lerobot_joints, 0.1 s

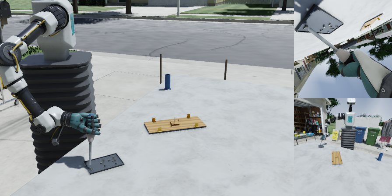R joints -60 60 86 -101 -58 54, 222 -563 172, 61 -76 23, 76 48 -43, 0, tips 36 63 103, 20 36 70, 6 34 69, -9 31 64, -22 30 62. Torso joints 430. Base. Camera 341 -1617 692, 7 93 -35, 100 -8 -1
{"j1.pos": -59.9, "j2.pos": 59.8, "j3.pos": 86.1, "j4.pos": -100.9, "j5.pos": -58.3, "j6.pos": 54.4, "grip.pos": 0, "thumb_x.pos": 35.7, "thumb_y.pos": 62.8, "thumb_z.pos": 103.0, "index_x.pos": 19.7, "index_y.pos": 35.8, "index_z.pos": 69.7, "middle_x.pos": 5.6, "middle_y.pos": 34.1, "middle_z.pos": 69.3, "ring_x.pos": -8.8, "ring_y.pos": 31.1, "ring_z.pos": 64.3, "little_x.pos": -21.7, "little_y.pos": 30.2, "little_z.pos": 62.4, "t1.pos": 430.0, "forward.pos": 0.0, "left.pos": 0.0, "turn_left.pos": 0.0}

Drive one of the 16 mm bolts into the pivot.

{"j1.pos": -59.9, "j2.pos": 58.7, "j3.pos": 85.6, "j4.pos": -96.7, "j5.pos": -61.6, "j6.pos": 59.2, "grip.pos": 0, "thumb_x.pos": 34.7, "thumb_y.pos": 64.9, "thumb_z.pos": 101.9, "index_x.pos": 20.5, "index_y.pos": 44.9, "index_z.pos": 55.8, "middle_x.pos": 5.5, "middle_y.pos": 44.2, "middle_z.pos": 60.6, "ring_x.pos": -10.5, "ring_y.pos": 43.5, "ring_z.pos": 54.5, "little_x.pos": -21.7, "little_y.pos": 39.0, "little_z.pos": 46.5, "t1.pos": 430.0, "forward.pos": 0.0, "left.pos": -0.1, "turn_left.pos": 0.0}
